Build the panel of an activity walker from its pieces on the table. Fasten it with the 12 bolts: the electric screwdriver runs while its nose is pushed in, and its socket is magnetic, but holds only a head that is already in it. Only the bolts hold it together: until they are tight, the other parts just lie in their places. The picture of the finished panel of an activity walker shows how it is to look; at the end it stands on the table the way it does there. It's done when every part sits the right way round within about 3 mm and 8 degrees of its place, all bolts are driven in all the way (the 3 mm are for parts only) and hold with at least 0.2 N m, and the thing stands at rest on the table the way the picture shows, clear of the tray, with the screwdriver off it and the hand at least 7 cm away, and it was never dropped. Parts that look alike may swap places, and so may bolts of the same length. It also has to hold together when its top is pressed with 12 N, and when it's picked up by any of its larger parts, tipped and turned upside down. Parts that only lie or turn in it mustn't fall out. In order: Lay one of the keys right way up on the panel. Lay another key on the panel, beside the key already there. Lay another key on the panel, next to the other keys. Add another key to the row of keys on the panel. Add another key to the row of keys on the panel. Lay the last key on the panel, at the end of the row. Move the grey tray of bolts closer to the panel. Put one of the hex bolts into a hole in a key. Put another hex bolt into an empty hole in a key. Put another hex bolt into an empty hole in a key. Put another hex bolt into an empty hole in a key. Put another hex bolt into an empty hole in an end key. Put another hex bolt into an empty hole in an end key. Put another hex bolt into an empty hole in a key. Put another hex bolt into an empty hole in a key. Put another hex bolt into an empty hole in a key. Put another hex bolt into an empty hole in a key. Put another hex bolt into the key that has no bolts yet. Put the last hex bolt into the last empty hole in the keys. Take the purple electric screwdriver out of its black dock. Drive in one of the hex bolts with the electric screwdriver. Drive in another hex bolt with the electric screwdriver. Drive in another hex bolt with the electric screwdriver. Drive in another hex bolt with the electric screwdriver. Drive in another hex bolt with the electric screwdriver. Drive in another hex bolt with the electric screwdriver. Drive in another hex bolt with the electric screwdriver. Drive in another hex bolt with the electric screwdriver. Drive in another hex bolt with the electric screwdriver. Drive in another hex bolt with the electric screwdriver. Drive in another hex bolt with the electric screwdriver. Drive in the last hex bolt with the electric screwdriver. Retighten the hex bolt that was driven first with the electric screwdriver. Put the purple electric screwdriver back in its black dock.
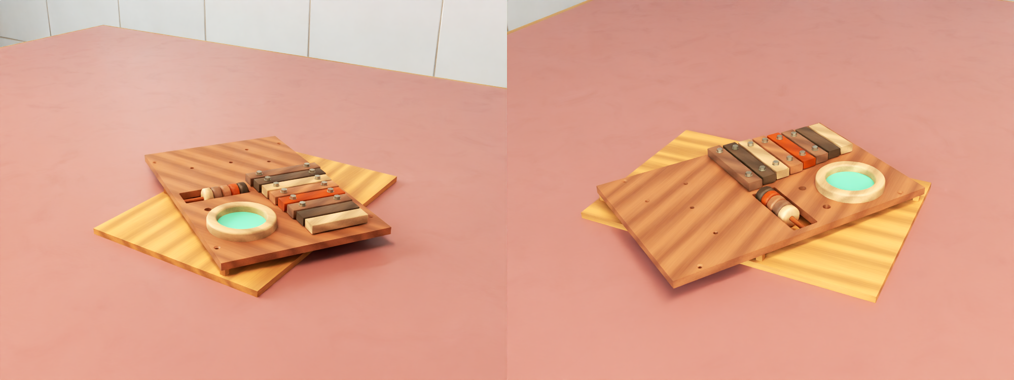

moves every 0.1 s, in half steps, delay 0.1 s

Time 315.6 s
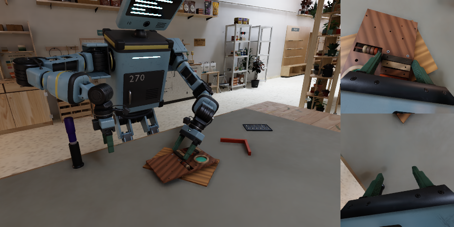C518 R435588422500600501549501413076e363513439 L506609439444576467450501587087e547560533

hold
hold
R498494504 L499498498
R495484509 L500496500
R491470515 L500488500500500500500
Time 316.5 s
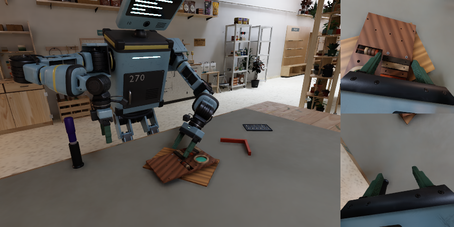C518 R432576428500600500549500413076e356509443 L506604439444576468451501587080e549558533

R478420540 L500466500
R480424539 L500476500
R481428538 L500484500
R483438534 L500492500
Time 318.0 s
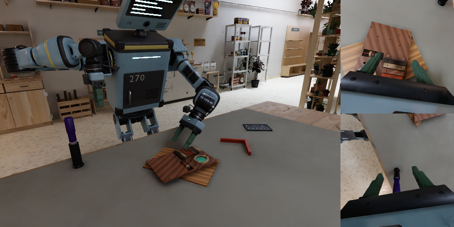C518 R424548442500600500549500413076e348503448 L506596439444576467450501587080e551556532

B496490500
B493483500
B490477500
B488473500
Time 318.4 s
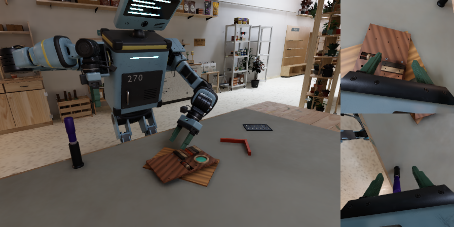C518 R420548441499600500549500413076e344503448 L502596438444576467450501587080e546556532

B487470500
B486467500
B486466500
B486466501
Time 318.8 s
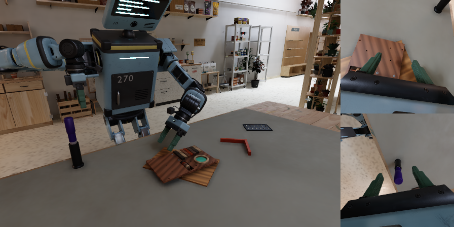C518 R406548439500600500549500413076e330503445 L487596435444576467451501587080e532556529

B486467501
B487469500
B488472500
B490476500
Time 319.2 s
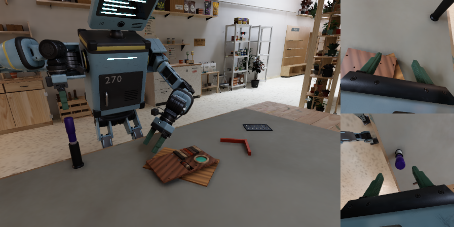C518 R389548435500600500549500413076e311503441 L470596432444576467450501587080e514556526

B492481500
B495487500
B497494500
hold
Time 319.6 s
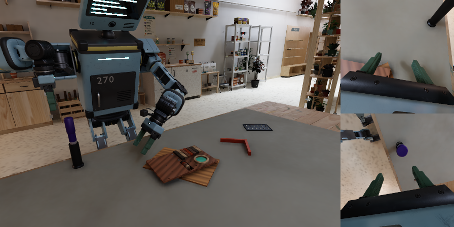C518 R381548434500600500549500413076e305503440 L462596431445577467450501587080e507556525

hold
hold
hold
hold
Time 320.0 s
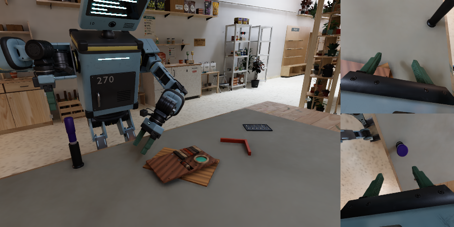C518 R381548434500600500549500413076e305503440 L463596431444576467450501587080e507556525

hold
hold
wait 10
R500500500500500500523
R501506492498500501500 L500498500
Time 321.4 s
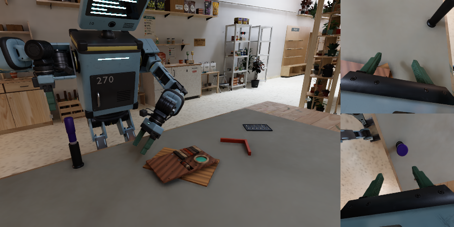C518 R381548434500600500549500413076e305503440 L462596431444576467450501587080e507556525

R504512482497498505500 L500494500
R507520467495498509500 L501488502
R508530453494498512500 L502484503
R509542437492496516500 L509480508502500499500
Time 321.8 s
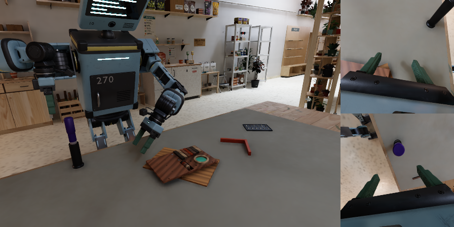C518 R382552428495600497550500413099e309504437 L462595431444576467450501587080e508556525

R509550424488496520500 L517478515502500496500
R505554419486494521500 L530478528504500492500
R500556419485494522500 L541482542505500491500
R489558422483494524500e539510479 L551490554508500488500
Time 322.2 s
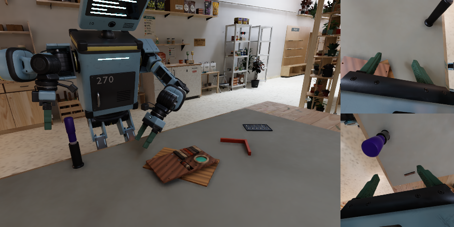C518 R383561414482598490553501415099e317506432 L466590435447579469450501587080e512554527

R479562425483494524500 L559496565509500485500
R467562426483494524500 L563498570510502484500
R459564433481494525500 L564500572510502484500
R452564439481492525500 L567500572510500484500
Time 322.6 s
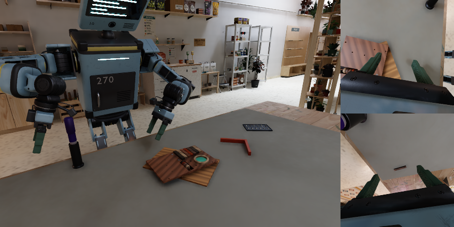C518 R378577396464590476556501417099e326511428 L480589450457587475451501587080e524552540

R444564445483492524500 L568500573510500484500
R437560453482494522500 L566498573510502484500e538474554
R429560459482494522500 L567500572510502484500
R426558467484494518500 L567500572510500484500
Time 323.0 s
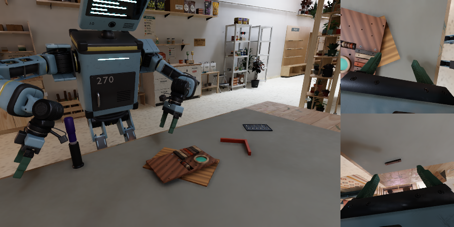C518 R366590384450578463560501420099e327516428 L495588467468593481451501587080e532547553

R425556476485494517500 L567502572512500483500
R435548482487496516500 L567498569509500483500
R448542485489498511500 L569498571509500483500
R467532490492498506500 L568500573510500484500
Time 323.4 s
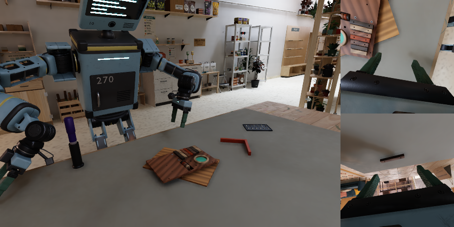C518 R352601379443568455563501422099e325520429 L508588480479597487451501587080e536543562

R479526496497498505500 L568500573510500484500
R493516498 L566500570510500484500
R497510500 L564500564510500484500
L552500553507500487500
